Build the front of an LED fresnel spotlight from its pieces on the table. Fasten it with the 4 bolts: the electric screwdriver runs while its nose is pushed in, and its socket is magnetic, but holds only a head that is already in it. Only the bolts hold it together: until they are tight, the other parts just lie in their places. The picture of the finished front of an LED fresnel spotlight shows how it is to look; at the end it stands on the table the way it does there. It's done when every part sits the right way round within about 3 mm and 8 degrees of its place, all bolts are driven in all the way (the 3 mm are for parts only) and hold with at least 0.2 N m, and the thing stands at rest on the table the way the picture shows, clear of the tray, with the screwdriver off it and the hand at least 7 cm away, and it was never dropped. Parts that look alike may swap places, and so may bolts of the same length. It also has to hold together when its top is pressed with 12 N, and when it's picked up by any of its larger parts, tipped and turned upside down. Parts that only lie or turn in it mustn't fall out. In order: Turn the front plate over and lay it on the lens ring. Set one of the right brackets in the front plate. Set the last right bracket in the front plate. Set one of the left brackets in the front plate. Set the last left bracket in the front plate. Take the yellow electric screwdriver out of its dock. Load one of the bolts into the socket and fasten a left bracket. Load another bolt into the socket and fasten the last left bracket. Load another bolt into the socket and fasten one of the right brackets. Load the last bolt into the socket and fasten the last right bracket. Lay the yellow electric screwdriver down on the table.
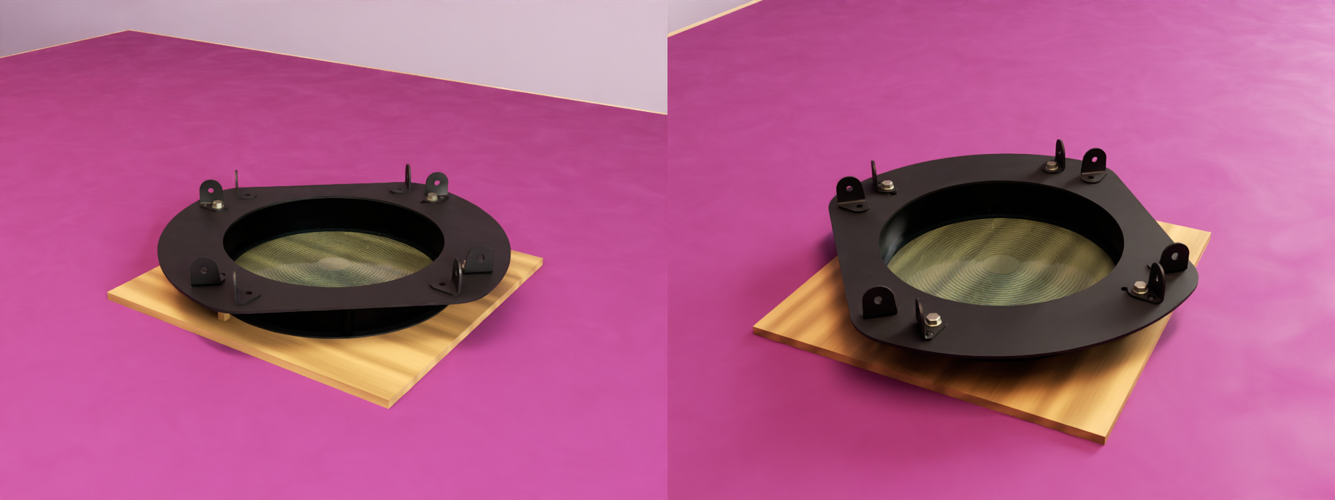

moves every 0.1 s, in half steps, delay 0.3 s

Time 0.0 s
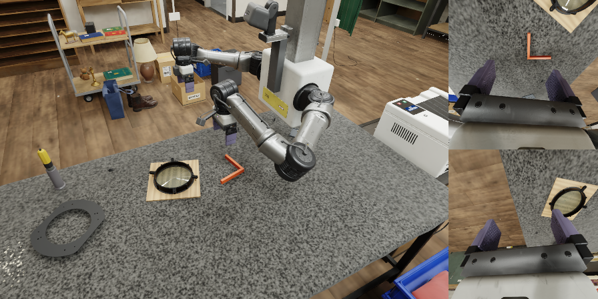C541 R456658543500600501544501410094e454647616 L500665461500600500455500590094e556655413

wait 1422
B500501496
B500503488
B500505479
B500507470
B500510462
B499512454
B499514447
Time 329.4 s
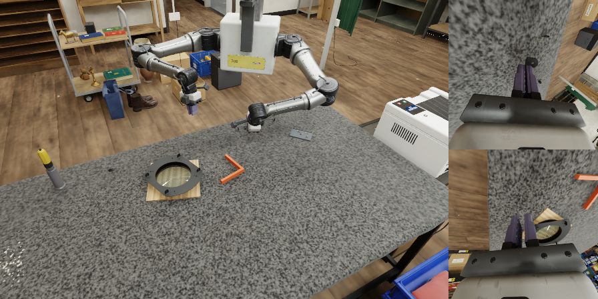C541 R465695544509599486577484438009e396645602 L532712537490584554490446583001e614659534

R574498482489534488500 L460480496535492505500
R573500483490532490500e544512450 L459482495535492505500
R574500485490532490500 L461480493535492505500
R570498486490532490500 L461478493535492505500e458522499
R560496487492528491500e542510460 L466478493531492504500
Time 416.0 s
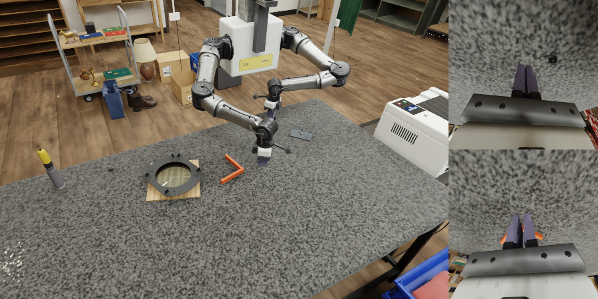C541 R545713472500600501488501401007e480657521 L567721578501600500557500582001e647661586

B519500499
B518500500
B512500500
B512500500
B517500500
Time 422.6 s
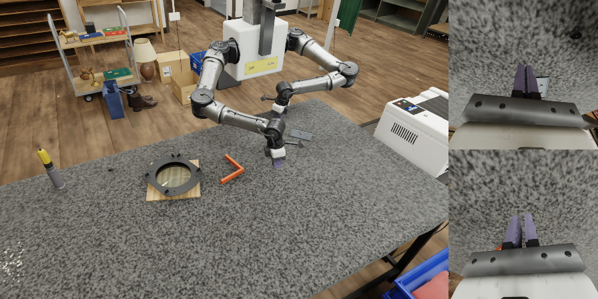C541 R558712469519598495511492401009e478659510 L571716561492600503564503577001e654659579

R500496538491474476500 L469464447505528520500
R502494537491476476500 L472466447505526520500
R500496538489476474500 L473468448507524519500
R500496538489474474500 L476472457505522517500
R499498537491474476500e460504519 L481480471503516511500
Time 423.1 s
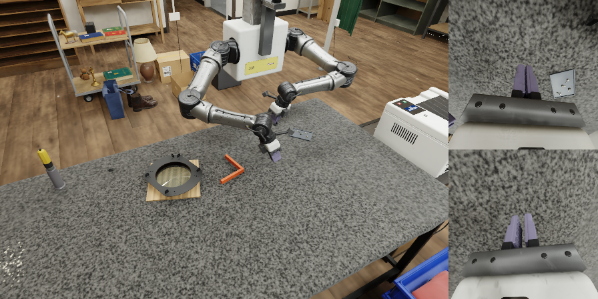C541 R558711479542591493531478407009e464663514 L563707548477597513580511559001e649658575

R499496537491474476500 L488488484501510507500
R499494537489474474500 L496492493
R498496538489474474500 L499498499
R499494540491474476500
R499494540491474476500
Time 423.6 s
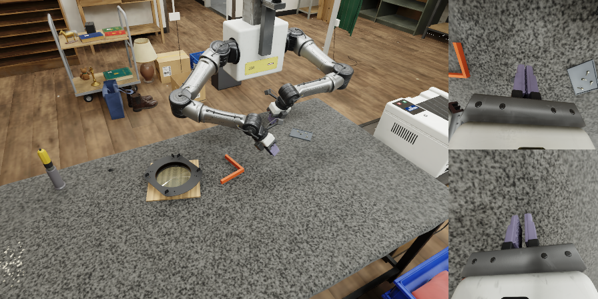C541 R558710489562578497544462419009e453665519 L559702539469593520586518547001e644658572

R499494540489474474500
R496494540489474474500
R496496540491476476500
R496496540491476476500
R499496540489474474500
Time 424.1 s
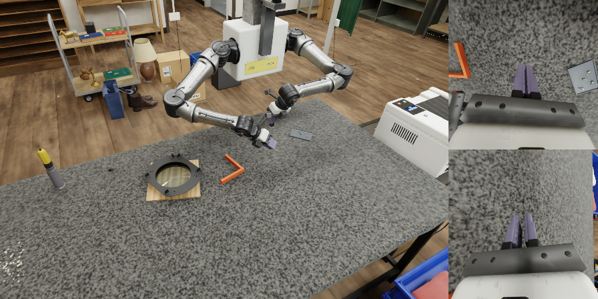C541 R558708499578563506550444434009e446668524 L559702539469593520586518547001e643658572

R499494540489474474500
R496494540489474474500
R493494542489474474500
R495496541489474474500
R496498542489474474500
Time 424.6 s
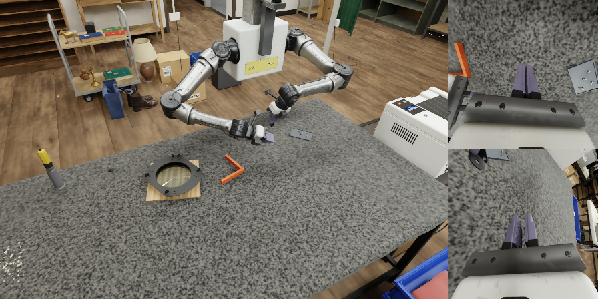C541 R557707509587546520549428451009e441674530 L559702539469593520586518547001e643658572

R496496542491474476500
R495494541489474477500
R495492541488474476500
R493494537489476477500e504520510
R497496523495486486500
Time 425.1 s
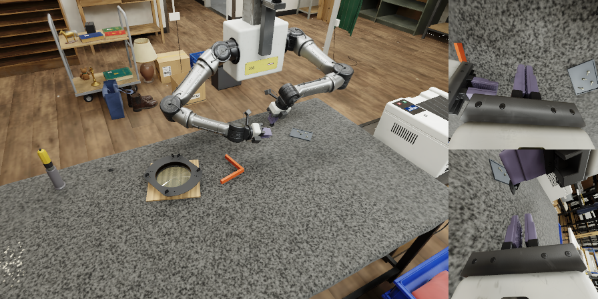C541 R555705520589528537540414469009e439682536 L559702539469593520586518547001e643658572

hold
hold
hold
hold
hold
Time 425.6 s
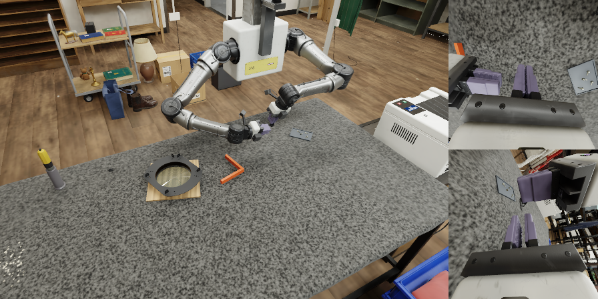C541 R554704526586519547532408479009e440686538 L559702539469593520586518547001e643658572

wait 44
R506502503500498500500
R518506510
R526508516499498501500
R529506516
R522504512
R520504509
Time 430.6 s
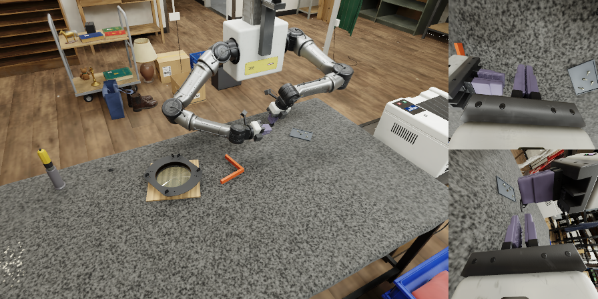C541 R557705527586520547533408479009e441687537 L558702539469593520586518547001e643658572

R515504507
hold
hold
hold
hold
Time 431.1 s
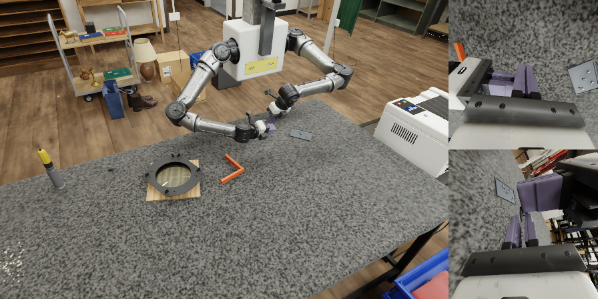C541 R562706530586520548533408480009e445690536 L559702539469593520586518547001e643658572

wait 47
R500500500500500500497
hold
hold
R500500500500500500509
R500500500500500500497
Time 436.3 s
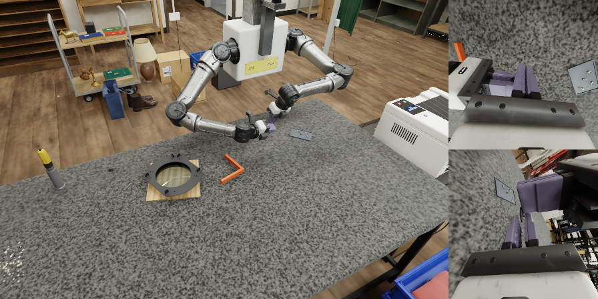C541 R562706530586520548533408480009e445690536 L559702539469593520586518547001e643658572

hold
hold
R500500500500500500509
R500500500500500500509
R500500500500500500497
hold
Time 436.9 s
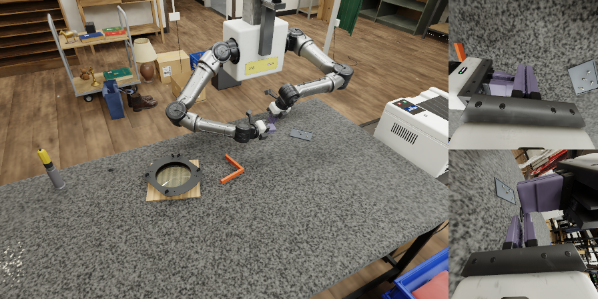C541 R562706530586520548533408480008e445690536 L559702539469593520586518547001e643658572

hold
hold
hold
hold
hold
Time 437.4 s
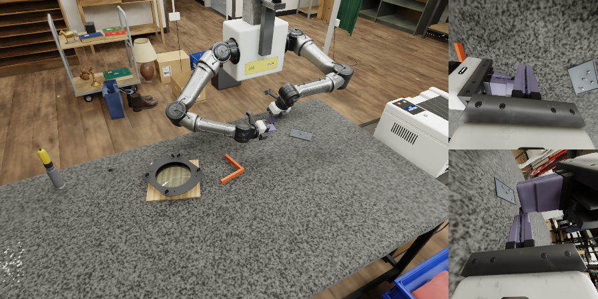C541 R562706530586520548533408480001e445690536 L559702539469593520586518547001e643658572

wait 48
L500500500500500500514
L500500500500500500507
hold
hold
L501498499500500500497
L501494499500500500497
L506486497
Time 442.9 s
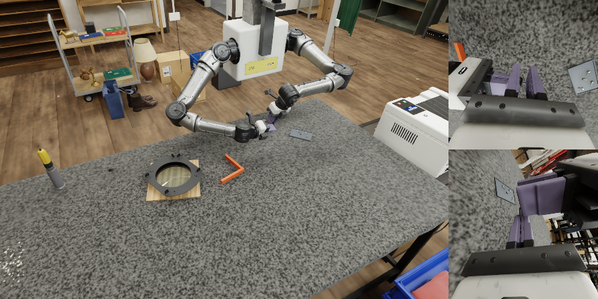C541 R562706530586520548533408480000e445690536 L559702539469593520586518547015e643658572

L509476495
R496500496499500501500 L510470493
R483502485496498504500 L512468492
R461504471490494510500 L510472493
R436508453484490515500 L506480494e501480499
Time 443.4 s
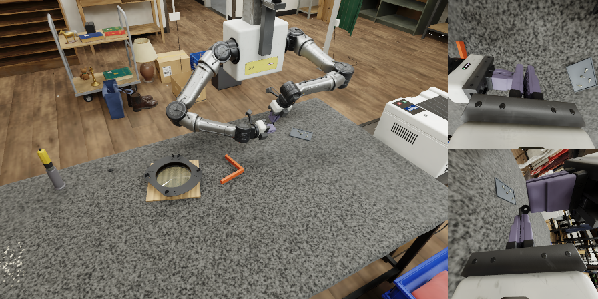C541 R562706530586520548533408480000e445690536 L560698539469593520586518547006e644657572

R420510439478490521500 L501488499
R414508433477488522500
R415510434477488522500 L500500500
R417510433477488522500
R417512433477488522500
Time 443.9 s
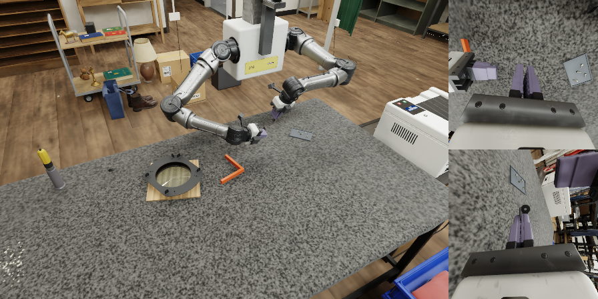C541 R548708520579537549545411494000e440682535 L562693537469593520586518547006e645652572

R417510430478486521500
R416510429477486522500
R416508429477488522500e495470489
R416508429477488522500
R411508430477488522500
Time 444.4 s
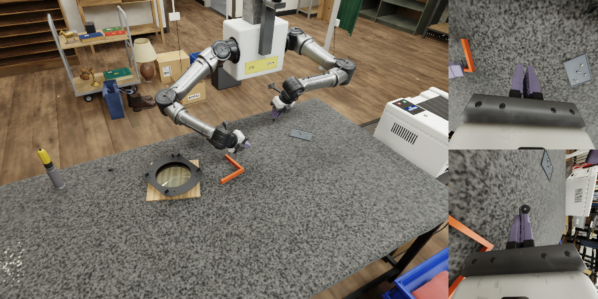C541 R526711502564560548560422517000e435672534 L562693537469593520586518547006e645652572

R414510433477488522500
R414510433477488522500
R414508433477488522500
R414506433477488522500
R415508434477486522500
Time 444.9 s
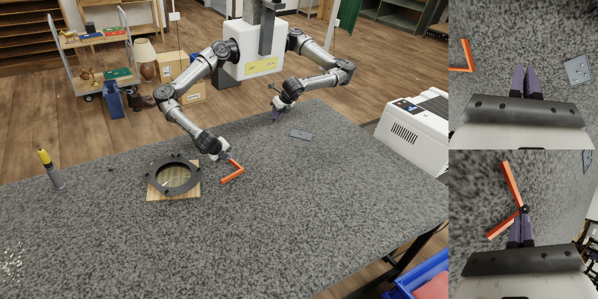C541 R504713484546579539570440538000e434667532 L562693537469593520586518547006e645653572

R415510434477486522500
R417510433475488523500e510486488
R415510431475488523500
R414510430475488523500
R414510427477488522500
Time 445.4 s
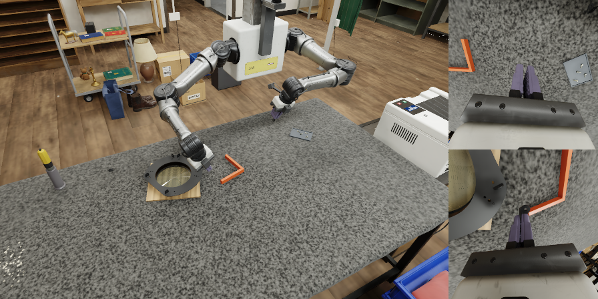C541 R481715467527593526574463556000e436664530 L562693537469593520586518547006e645653572

R417510427477488522500
R421510431477488519500
R435514443481490518500
R459522462487492512500
R482532481493496507500
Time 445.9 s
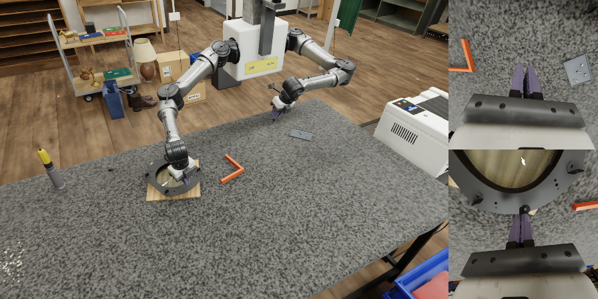C541 R459717448506599508572490569000e441662525 L562693537469593520586518547006e645653572

R497540494
R501536499
R503522500
hold
hold
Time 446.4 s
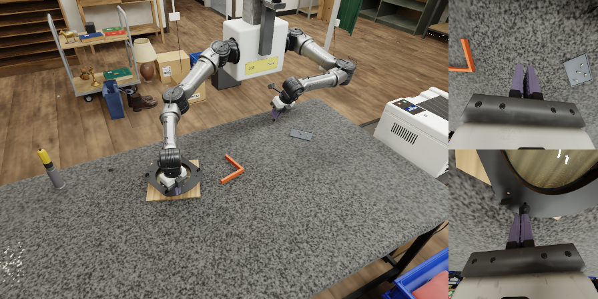C541 R451724442499600500569500572000e447664522 L562693537469593520586518547006e645653572

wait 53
R499502499499500501500
hold
R499504501
R499504501
hold
